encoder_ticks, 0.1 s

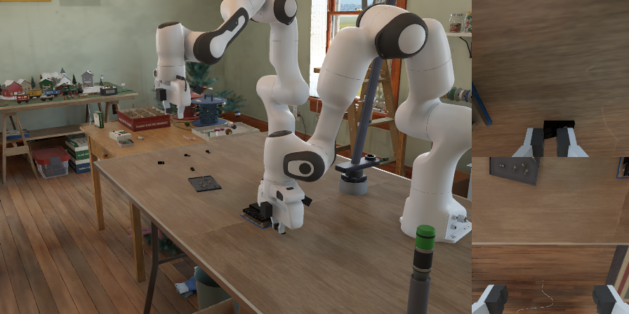R joints 6 -2 5 122 0 60 11, 585 -259 325, 0 0 -100, 0 100 0, 80. L joints -3 25 25 144 -37 17 49, 454 150 35, 0 0 -100, 11 99 0, 11. Camera 1202 1146 635, -50 -82 -30, -85 52 -2
2116,2028,2104,3434,2050,2731,2170,80,2010,2329,2328,3682,1630,2240,2605,11

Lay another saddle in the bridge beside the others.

2116,2028,2104,3434,2050,2731,2171,80,1968,2288,2417,3705,1651,2270,2472,7
